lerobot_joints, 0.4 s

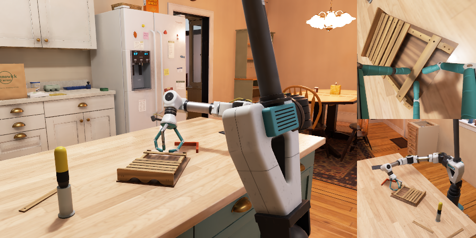R joints 93 40 -73 57 -71 100 -102, 665 -174 22, -28 46 -84, 43 -72 -54, 32, tips 0 -23 168, 20 11 168, -19 11 168. Torso joints 162. Base. Camera -248 645 446, 69 -69 -20, -71 -70 -1
{"j1.pos": 93.0, "j2.pos": 39.8, "j3.pos": -73.3, "j4.pos": 56.9, "j5.pos": -70.8, "j6.pos": 100.3, "j7.pos": -102.1, "grip.pos": 19, "thumb_x.pos": 0.0, "thumb_y.pos": -22.8, "thumb_z.pos": 167.7, "index_x.pos": 19.7, "index_y.pos": 11.1, "index_z.pos": 167.9, "middle_x.pos": -19.5, "middle_y.pos": 11.2, "middle_z.pos": 167.7, "t1.pos": 162.1, "forward.pos": 0.0, "left.pos": 0.0, "turn_left.pos": 0.0}

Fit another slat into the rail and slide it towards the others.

{"j1.pos": 89.9, "j2.pos": 38.4, "j3.pos": -72.1, "j4.pos": 51.8, "j5.pos": -66.8, "j6.pos": 101.5, "j7.pos": -106.1, "grip.pos": 19, "thumb_x.pos": 0.0, "thumb_y.pos": -22.9, "thumb_z.pos": 167.6, "index_x.pos": 20.3, "index_y.pos": 11.4, "index_z.pos": 168.1, "middle_x.pos": -19.7, "middle_y.pos": 11.3, "middle_z.pos": 167.8, "t1.pos": 162.2, "forward.pos": 0.0, "left.pos": 0.0, "turn_left.pos": 0.0}
